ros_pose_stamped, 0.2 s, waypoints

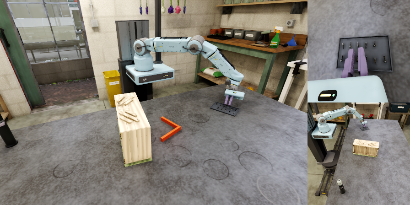R 658 297 38, 47 -69 -55, -83 -56 0, 10. Base. Camera 1268 -449 521, -81 35 -48, 41 91 -2
pose: {position: {x: 0.6582, y: 0.2967, z: 0.0381}, orientation: {x: 0.780, y: -0.411, z: 0.417, w: 0.222}}
gripper: {position: 0.0102}
base: {forward: 0.0000, left: 0.0000, turn_left: 0.000}

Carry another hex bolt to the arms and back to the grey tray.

pose: {position: {x: 0.6582, y: 0.2973, z: 0.0331}, orientation: {x: 0.780, y: -0.412, z: 0.416, w: 0.221}}
